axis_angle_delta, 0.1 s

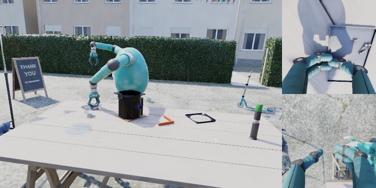R 396 -390 297, 0 0 -100, -97 23 0, 30, tips 0 -24 145, 12 23 147, -12 23 146. L 305 372 2, 1 0 -100, 79 61 1, 0, tips 0 6 128, 12 -1 127, -12 0 127. Base. Camera 62 2084 587, -10 -96 -26, -99 10 3

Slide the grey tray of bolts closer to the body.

right position: 0.0 0.0 0.0; gripper: 3.0; thumb: 0.0 0.0 0.0; index: 0.0 0.0 0.0; middle: 0.0 -0.1 0.0
left position: -0.3 -0.1 -0.5; rotation: -0.39 0.92 -0.01 0.3; thumb: 0.0 -1.2 -0.8; index: 0.0 0.5 -0.3; middle: 0.0 0.5 -0.3
base: 0.0 0.0 0.0
